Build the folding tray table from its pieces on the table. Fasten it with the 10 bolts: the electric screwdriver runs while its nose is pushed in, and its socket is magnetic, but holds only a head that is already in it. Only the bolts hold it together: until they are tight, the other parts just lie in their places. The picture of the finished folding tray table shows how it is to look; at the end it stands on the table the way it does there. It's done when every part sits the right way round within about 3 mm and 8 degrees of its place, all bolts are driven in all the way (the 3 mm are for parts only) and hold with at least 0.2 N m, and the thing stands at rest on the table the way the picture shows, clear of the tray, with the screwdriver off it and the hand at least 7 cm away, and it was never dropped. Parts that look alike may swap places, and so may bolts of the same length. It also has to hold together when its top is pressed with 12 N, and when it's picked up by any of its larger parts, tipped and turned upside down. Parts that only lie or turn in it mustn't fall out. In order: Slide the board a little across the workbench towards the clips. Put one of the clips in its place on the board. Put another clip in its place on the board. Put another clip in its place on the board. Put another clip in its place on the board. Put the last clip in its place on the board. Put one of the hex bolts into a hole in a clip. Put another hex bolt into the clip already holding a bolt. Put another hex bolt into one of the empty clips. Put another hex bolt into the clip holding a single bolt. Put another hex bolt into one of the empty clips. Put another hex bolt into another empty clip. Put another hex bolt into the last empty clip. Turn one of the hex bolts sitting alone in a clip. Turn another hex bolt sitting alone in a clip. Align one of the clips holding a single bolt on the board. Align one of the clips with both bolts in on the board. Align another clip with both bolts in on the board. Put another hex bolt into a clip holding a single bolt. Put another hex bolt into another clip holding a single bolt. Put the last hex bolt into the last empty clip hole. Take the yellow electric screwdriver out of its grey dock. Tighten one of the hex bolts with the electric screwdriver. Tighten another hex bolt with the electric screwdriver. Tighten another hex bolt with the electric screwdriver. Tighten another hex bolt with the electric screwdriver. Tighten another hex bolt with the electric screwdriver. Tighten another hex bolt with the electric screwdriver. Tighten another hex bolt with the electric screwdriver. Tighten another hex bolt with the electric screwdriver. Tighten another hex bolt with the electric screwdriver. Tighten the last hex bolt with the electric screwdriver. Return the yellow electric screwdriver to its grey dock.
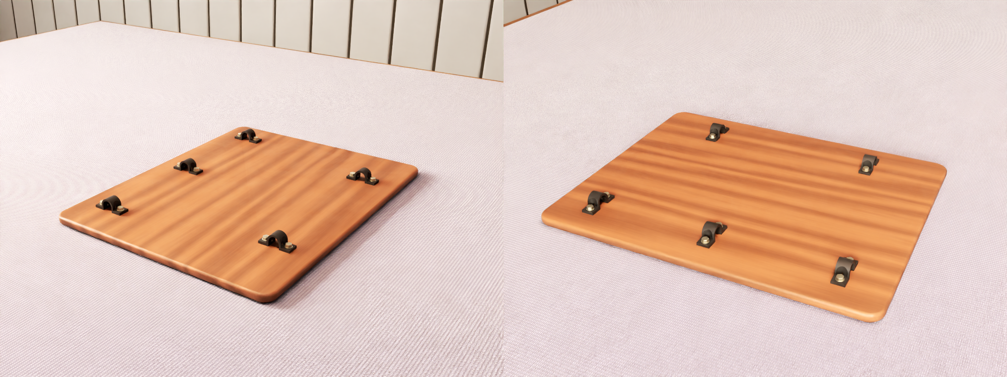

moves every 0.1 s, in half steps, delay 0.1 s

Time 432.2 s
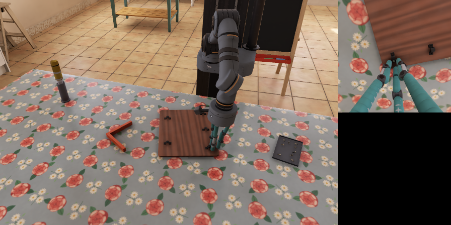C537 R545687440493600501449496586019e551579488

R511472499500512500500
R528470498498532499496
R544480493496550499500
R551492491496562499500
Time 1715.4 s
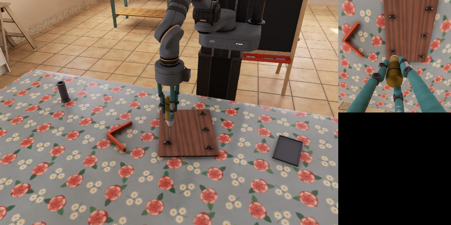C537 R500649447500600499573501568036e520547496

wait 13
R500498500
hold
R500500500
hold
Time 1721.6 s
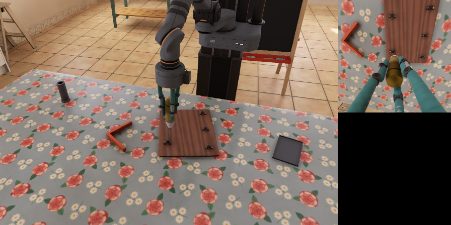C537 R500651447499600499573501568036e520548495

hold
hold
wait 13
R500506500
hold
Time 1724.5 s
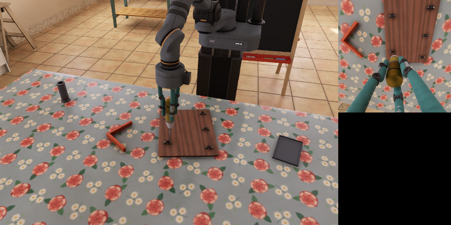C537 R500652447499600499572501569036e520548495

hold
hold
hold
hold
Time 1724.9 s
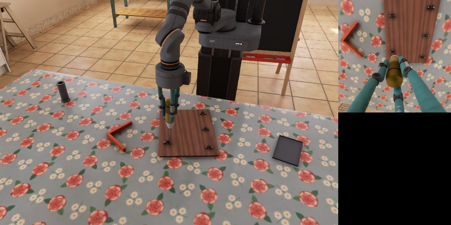C537 R500652447499600499573501569036e520548494

hold
hold
hold
R501508498
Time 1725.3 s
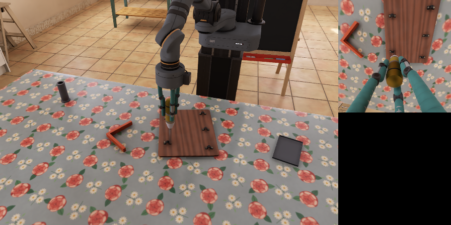C537 R500652447499600499573501569036e520548494

hold
hold
hold
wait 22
R507504498500500506500
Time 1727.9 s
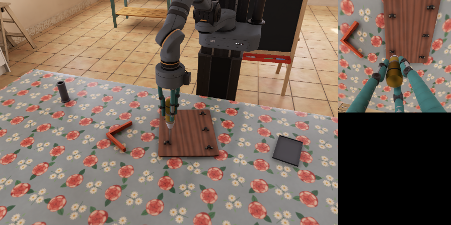C537 R500652447499600499573501568036e520549494

R515500498499500510500e532482493
R523500499499500516500
R526502498498500518500
R528504498501500517500
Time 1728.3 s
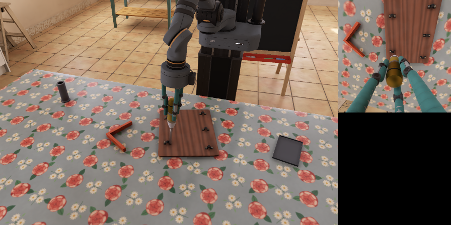C537 R505651447487599499572510568036e529544493

R526506498500500515500
R527508500499500516500
R528508498499498516500
R526508498500498515500
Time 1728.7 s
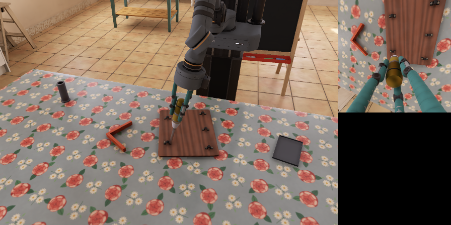C537 R510652447475597499571520568036e539542491

R524508497500500515500
R525508500500500515500
R525510500500498515500
R521508500500498513500
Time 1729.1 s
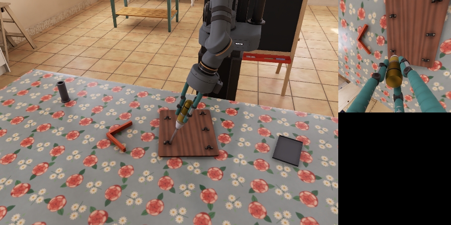C537 R516654447459591499566531568036e549543488

R519508500500500508500
R515504498498500506500
R513502498499500504500
R509496497
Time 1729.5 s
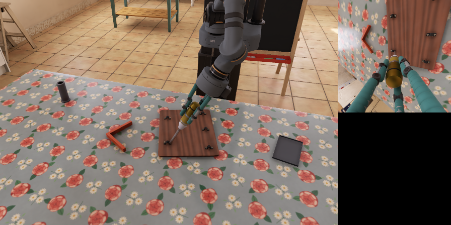C537 R518655447453588499564535568036e554545486

R504490499
R495478503499500497500
R487470502500500494500
R468466501502500482500
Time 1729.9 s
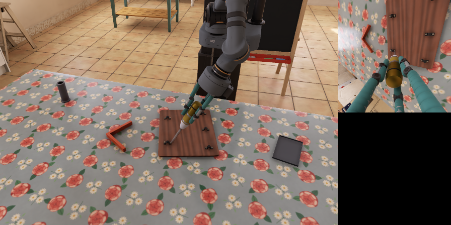C537 R519652446454589498565535568036e552542489

R450468499501500471500
R432474497501502465500
R425480493500500460500
R428488490499500462500
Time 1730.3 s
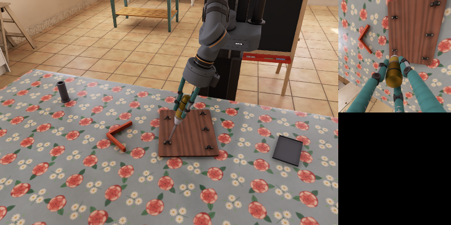C537 R506646446479598501572515568036e534542493

R437490488498500468500
R454492492499500477500
R470492495498500485500
R486494498
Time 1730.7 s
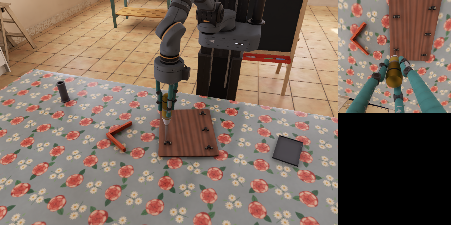C537 R496645444498600501573501568036e519549494

hold
hold
R500498500500500500500
hold
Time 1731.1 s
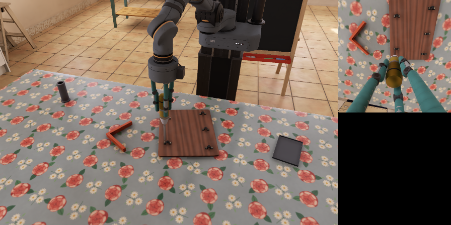C537 R495644444499600500573500568036e519549494

R500498500
hold
hold
hold
hold
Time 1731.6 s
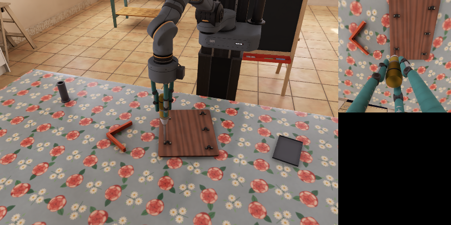C537 R495644444499600500573500568036e519549494

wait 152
R499502504498500499500
R494510511495500496500e482492517
R491516522491500495500
R487518527489500494500e472486535
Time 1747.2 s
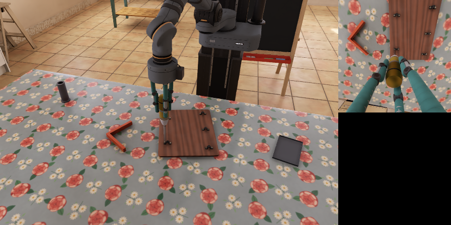C537 R494647446501600497573501568036e516548497

R493512523493500496500
R498504512
R501500503500500500500
hold
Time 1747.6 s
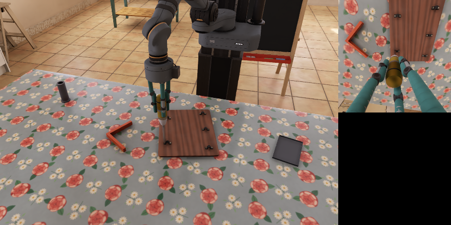C537 R493649449503600494573502568036e513546500

hold
hold
hold
hold
hold
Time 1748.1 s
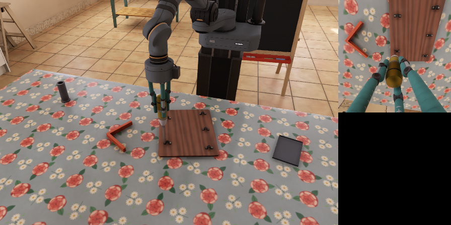C537 R493649449503600493573502568036e513546500

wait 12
R500498500
R500500500
hold
hold
hold
hold
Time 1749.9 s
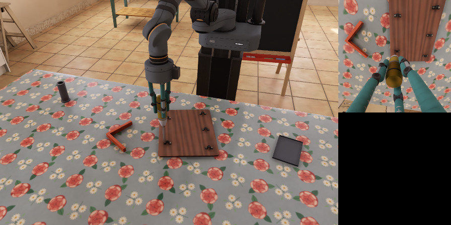C537 R493649449503600493573502568036e513547500

hold
hold
hold
hold
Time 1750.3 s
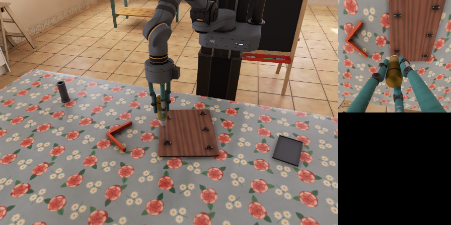C537 R493649449503600493573502568036e513547500

hold
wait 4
R500502500
R500504500
R502506501
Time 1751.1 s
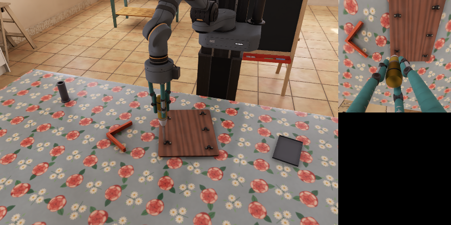C537 R493649449503600493573502568036e513547500

hold
R500506500
hold
R500506500
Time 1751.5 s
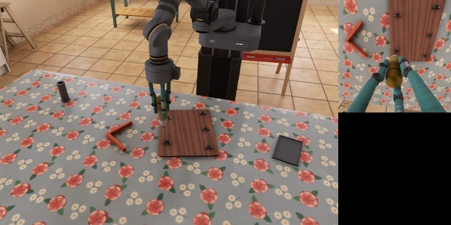C537 R493650449503600493573502568036e513547500

hold
R503506499
R503506497502500501500
R506506494503500503500
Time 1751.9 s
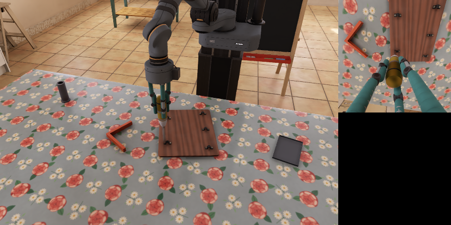C537 R493650449502600494573503568036e513547499

R506506494503500503500
R506506494503500503500
R504506493504500501500
R505506491504500501500
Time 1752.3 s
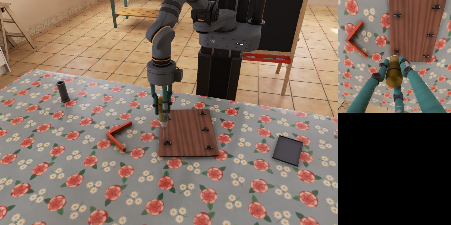C537 R494650448500600496573503568036e516549497

R504506493504500501500
hold
R503508499500500500500
hold
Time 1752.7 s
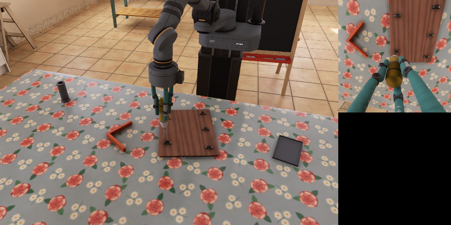C537 R494651447499600499573502568036e516550495

hold
hold
hold
hold
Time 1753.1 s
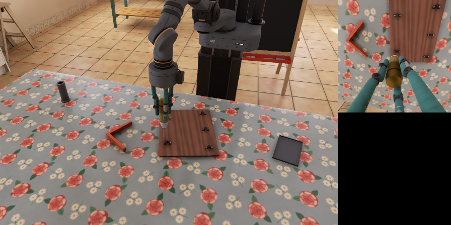C537 R494651447499600498573502568036e516550496

hold
hold
hold
hold
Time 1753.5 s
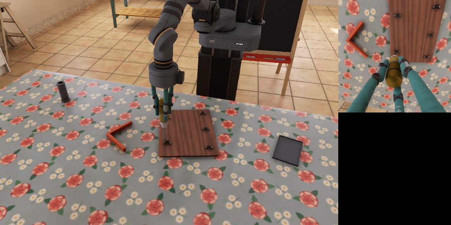C537 R494651447499600498573502568036e516550496

hold
hold
hold
hold
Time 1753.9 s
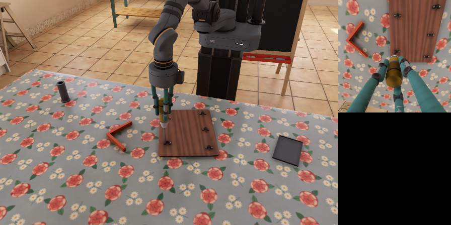C537 R494651447499600499573502568036e516550495

hold
R501506498
R501508498
hold
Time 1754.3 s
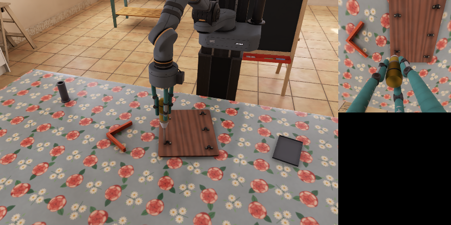C537 R494651447499600498573502568036e516550495

hold
R501506498
hold
hold
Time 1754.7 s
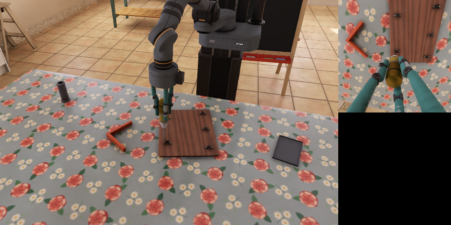C537 R494651447499600499573502568036e516550495

hold
R501506498
R501508498
hold
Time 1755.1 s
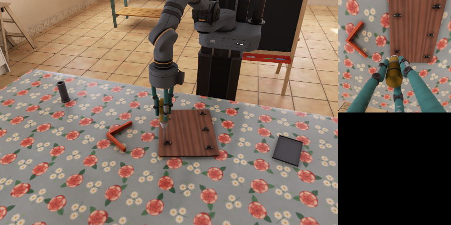C537 R494651447499600499573502568036e516550495

hold
hold
hold
hold
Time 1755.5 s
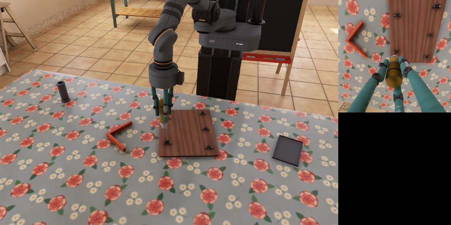C537 R494652447499600499573502568036e516550495

R501508498
hold
hold
hold
